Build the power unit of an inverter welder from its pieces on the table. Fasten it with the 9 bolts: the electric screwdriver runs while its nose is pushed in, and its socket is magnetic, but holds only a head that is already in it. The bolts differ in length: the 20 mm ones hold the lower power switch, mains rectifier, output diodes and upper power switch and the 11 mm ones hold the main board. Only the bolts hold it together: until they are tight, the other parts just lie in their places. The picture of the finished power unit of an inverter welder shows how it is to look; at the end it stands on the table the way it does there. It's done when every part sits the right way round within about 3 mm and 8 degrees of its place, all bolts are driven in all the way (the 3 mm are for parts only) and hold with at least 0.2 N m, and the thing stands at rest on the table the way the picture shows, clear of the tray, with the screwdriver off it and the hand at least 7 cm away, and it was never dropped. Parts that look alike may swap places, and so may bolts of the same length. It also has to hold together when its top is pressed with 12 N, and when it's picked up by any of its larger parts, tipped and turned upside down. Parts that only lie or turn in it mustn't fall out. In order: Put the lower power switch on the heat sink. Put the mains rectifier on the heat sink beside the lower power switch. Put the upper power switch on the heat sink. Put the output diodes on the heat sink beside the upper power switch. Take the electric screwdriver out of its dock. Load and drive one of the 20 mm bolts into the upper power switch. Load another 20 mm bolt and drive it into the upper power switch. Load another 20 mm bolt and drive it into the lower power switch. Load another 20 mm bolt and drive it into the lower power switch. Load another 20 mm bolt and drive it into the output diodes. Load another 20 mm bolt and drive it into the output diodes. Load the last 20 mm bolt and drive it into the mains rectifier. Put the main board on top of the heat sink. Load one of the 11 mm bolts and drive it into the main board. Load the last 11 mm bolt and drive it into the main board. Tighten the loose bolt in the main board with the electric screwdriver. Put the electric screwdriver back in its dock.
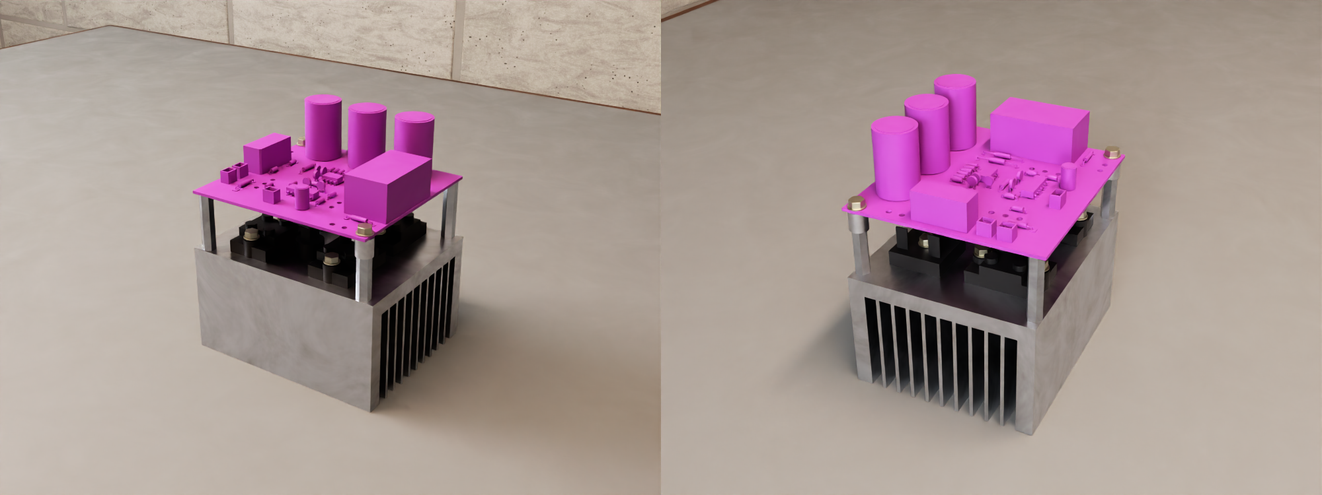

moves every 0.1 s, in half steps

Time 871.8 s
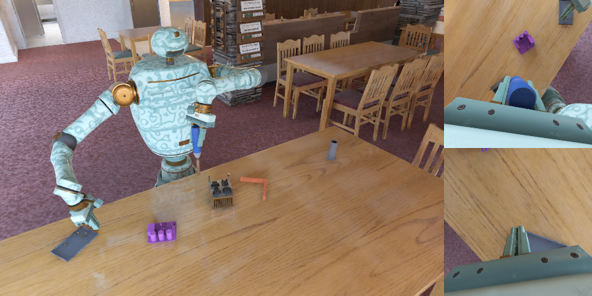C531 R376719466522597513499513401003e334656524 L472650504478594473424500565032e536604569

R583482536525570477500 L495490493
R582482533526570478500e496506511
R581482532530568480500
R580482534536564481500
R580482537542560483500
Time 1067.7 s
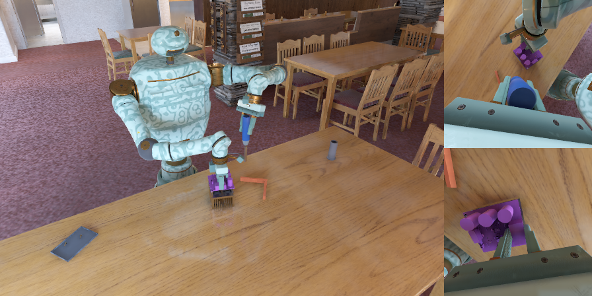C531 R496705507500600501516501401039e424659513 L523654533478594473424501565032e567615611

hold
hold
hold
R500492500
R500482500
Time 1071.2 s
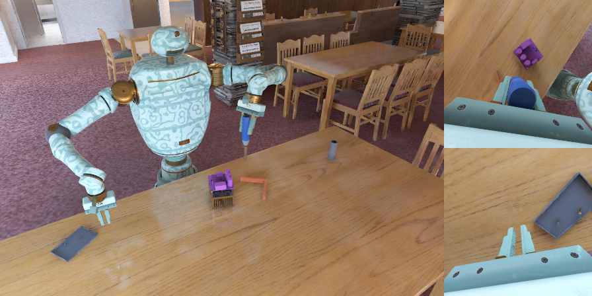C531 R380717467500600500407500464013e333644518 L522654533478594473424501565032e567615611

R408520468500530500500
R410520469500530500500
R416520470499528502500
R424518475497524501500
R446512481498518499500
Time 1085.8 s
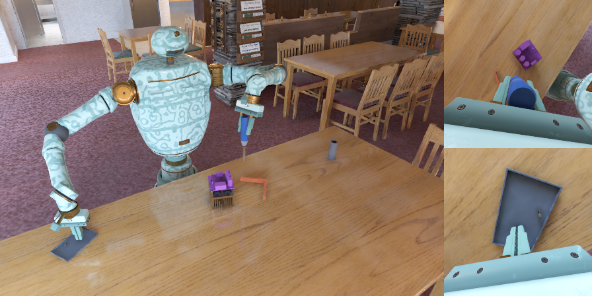C531 R355729461500600500400500496003e330644521 L520654532478594473424501565032e566615610

R507464504502502497500 L451492472
R525460509505508491500 L436490463
R545462519508516486500 L427490458
R567468527510524478500 L424490456
R586472535513530473500 L422490455
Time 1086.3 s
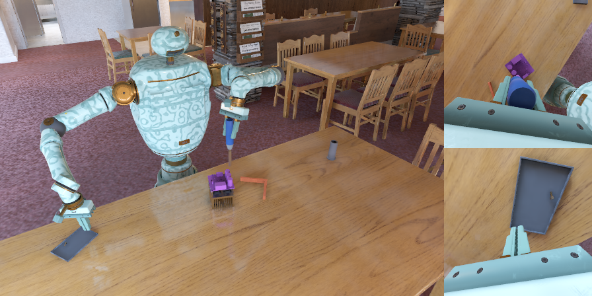C531 R364721464509599504401509507003e328639522 L505652522478594473424501565032e560612594

R597476540516534468500 L421488457
R603476541519534467500 L421488457
R606476540519534467500 L420488454
R604478539521534468500 L420488454
R603478541525534468500 L425488457
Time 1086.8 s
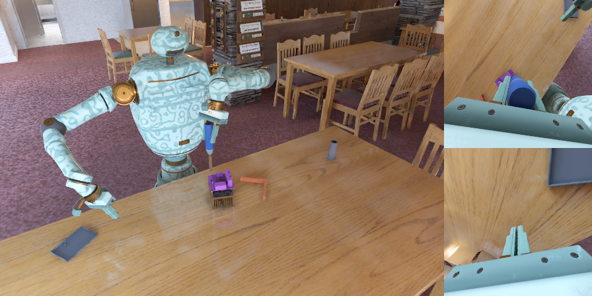C531 R393714475541590512415533542003e328639522 L482650509478594473424501565032e546608576

R602476540527532469500 L431490463
R603474541529530470500 L447492472
R603474541530528471500 L463492481
R603474541530528471500 L481494489
R603472541531528470500
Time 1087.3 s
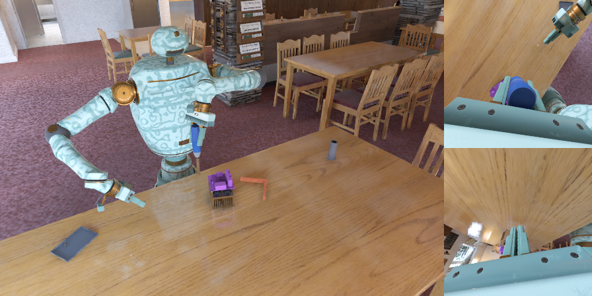C531 R419708486566572520439536571003e331646521 L472649503478594473424501565032e535606568

R602472540533526471500
R603472538535524472500 L499496502
R602474540537520473500
R599474541538518474500
R597474540540516475500
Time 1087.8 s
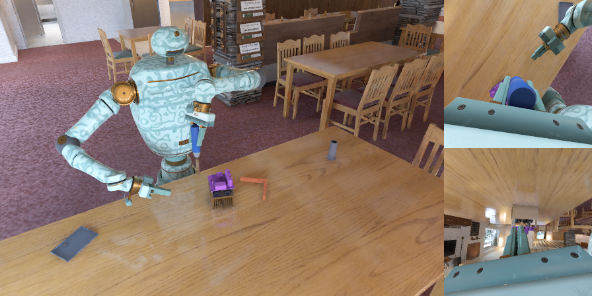C531 R445701496585546525462521590003e338657520 L472648503478594473424501565032e535606568

R598472538540516475500
R595474536536514477500
R588478532530512480500
R577486526521510487500
R564492521512506491500
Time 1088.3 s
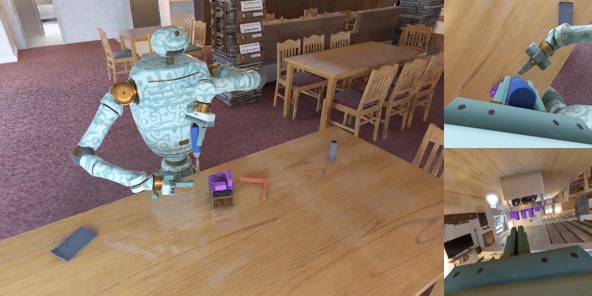C531 R468696504594524526473501596003e351670521 L472648503478594473424501565032e535606568

R547496515505504496500
R529500510
R515500506
hold
hold
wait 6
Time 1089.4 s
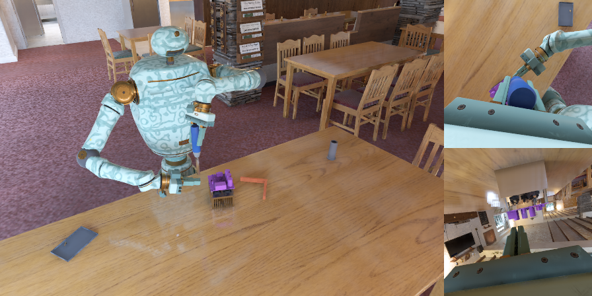C531 R473696505594523525475500597003e356673520 L472648503478594473424501565032e535606568

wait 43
L501500503
L501504503
L501512505
L503516506
L503518506
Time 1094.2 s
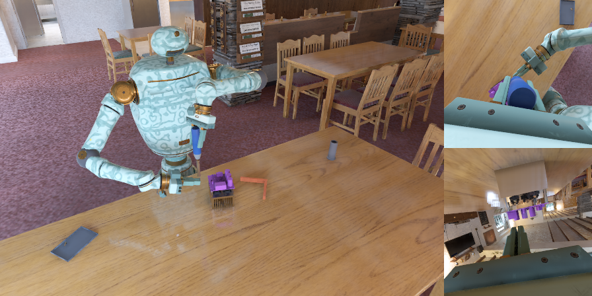C531 R473696505594523525475500597003e356673520 L472652503478594473424501564032e536608568

L501516505
L500514504
L499510502
L499508502
L501506503
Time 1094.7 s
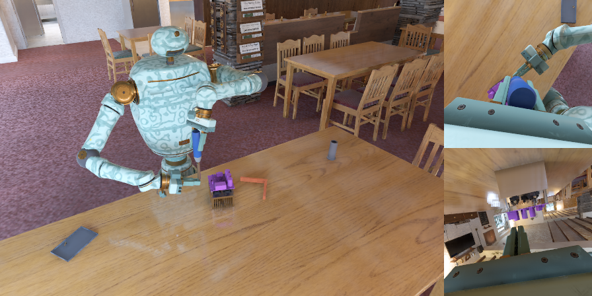C531 R473697505594523525475500597003e356673520 L472655504478594473424501565032e537610568

L501508503
L502508501
L500508500
hold
L499506502
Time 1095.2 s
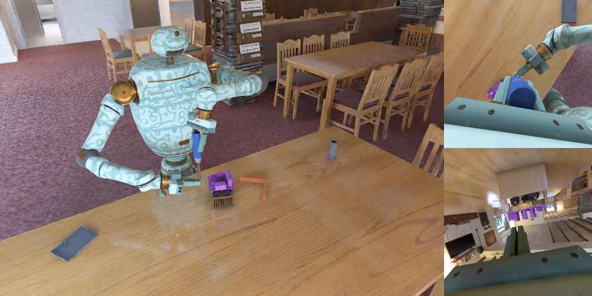C531 R473697505594524524475500597002e356673520 L472656504478594473424501564032e537611568

hold
hold
hold
L499500502
L499494502
L499494502
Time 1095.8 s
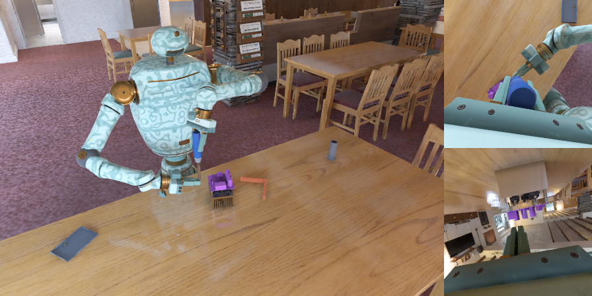C531 R474696505594523525475500597003e356673520 L472656504478594473424501564032e537611568

L499496502
hold
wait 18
R499500502500500500515
R499500502500500500510
hold
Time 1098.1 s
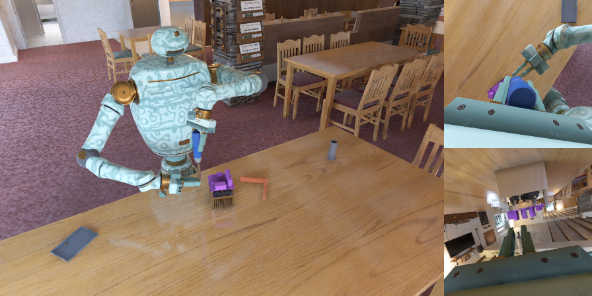C531 R473696505594523525475500597013e356673520 L472656504478594473424501565032e537610568

R500498500
L501496503
R491496499 L502494504
R483494497 L507492508
R469492494 L514490515
R457492491497498501500 L525488524
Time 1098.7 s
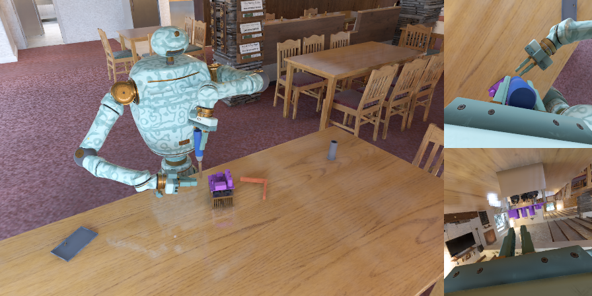C531 R469695504594523525475500597013e353672520 L475654506478594473424501564032e539610570

R440496484493496505500 L535490532
R429500475486494508500 L543494538
R418512467478490515500 L546496540
R412518461470488520500 L546494540
R407522458465486521500 L543494541
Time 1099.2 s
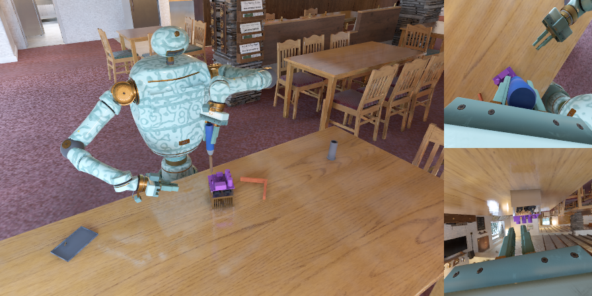C531 R449698496589539526467514593013e341662521 L486653515478594473424501565032e549610579

R402526458464486523500 L544494539
R403526456464484523500 L546496540
R404526454464484523500 L548496541
R403526456465482524500 L545496542
R400528457467480525500 L544496539
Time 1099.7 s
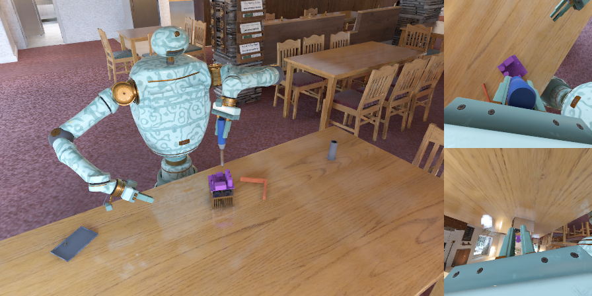C531 R423704485575563521449533579013e333650521 L498653526478594473424501565032e558610592

R399526456469478526500 L537500535
R399526456471476527500 L531506530
R400526454472474528500 L521516519
R400526454473474526500 L512524511
R400526454473474526500 L504530505
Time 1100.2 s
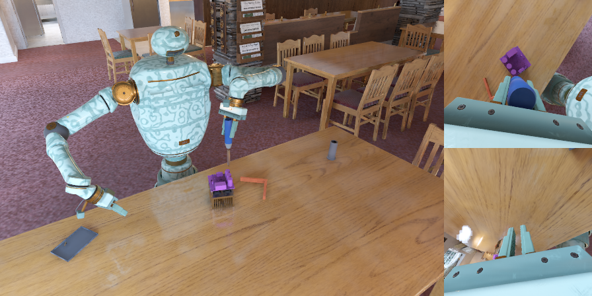C531 R397711473554583517426537556013e330644521 L504657531478594473424501565032e563613600

R399524456473474526500 L501532503
R399524456475472527500 L499528502
R399524456477470528500 L499524502
R397524455480470530500 L499518502
R397522455483470529500 L499512502
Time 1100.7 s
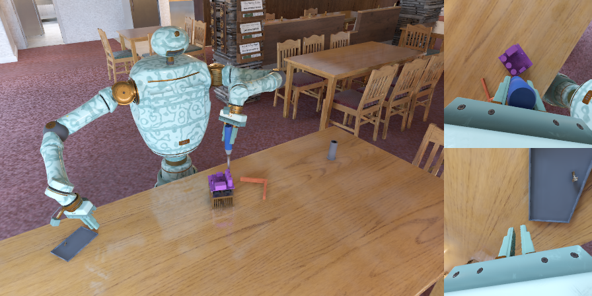C531 R371717461528595510407525528013e330642521 L504664531478594473424501565032e563618600

R397522455485468530500
R400522454485468530500
R407520458486470529500
R420516463486476524500
R442510473489482519500
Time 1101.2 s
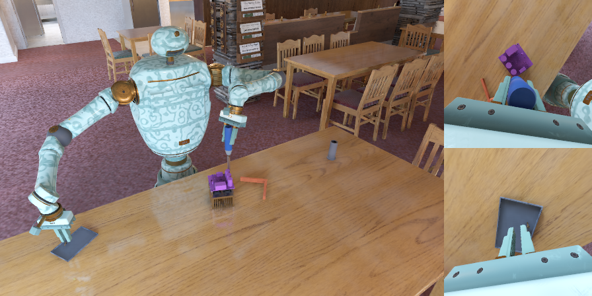C531 R347722451504600502400504502013e334646518 L504665531478594473424501565032e563618600

R462506483492488514500
R482504492
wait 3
R500498500
hold
hold
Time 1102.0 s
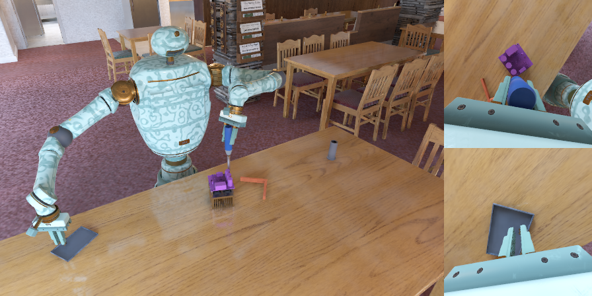C531 R344723449500600500400500498013e334646518 L504665531478594473424501565032e563618600

hold
hold
hold
hold
hold
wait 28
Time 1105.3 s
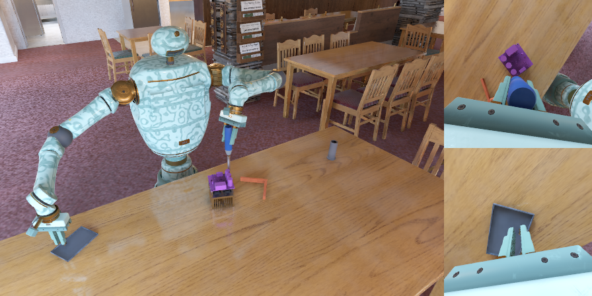C531 R344723449500600500400500498013e334646518 L504665531478594473424501565032e563618600

hold
hold
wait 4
L501500503
L499502502
L499504502
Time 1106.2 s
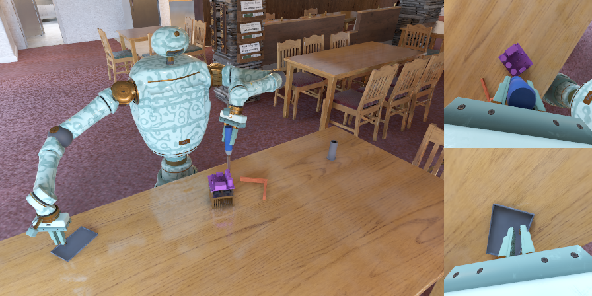C531 R344723449500600500400500498013e334646518 L504665531478594473424501565032e563619601

L500504500
L500506500
L499506502
L499506502
L499506502
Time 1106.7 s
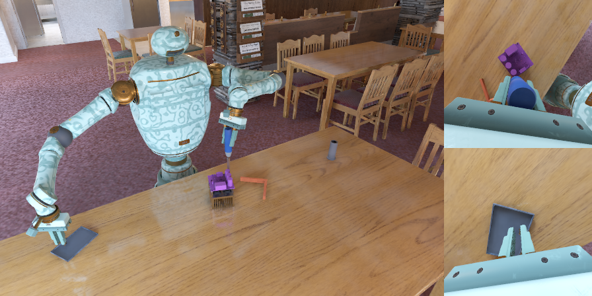C531 R344723449500600500400500498013e334646518 L504667531478594473424501565032e563620600

L499506502
L499506502
L499498502
hold
hold
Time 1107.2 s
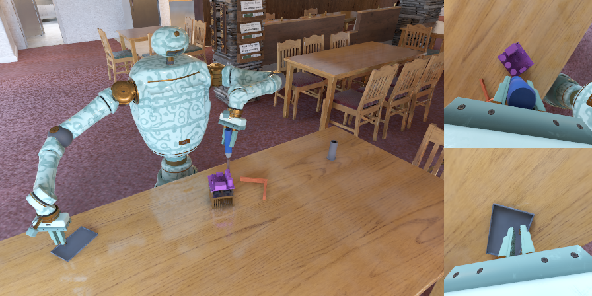C531 R344723449500600500400500498013e334646518 L504668531478594473424501565032e563620600

hold
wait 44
L500498500
L500500500
L500502500
L499506502
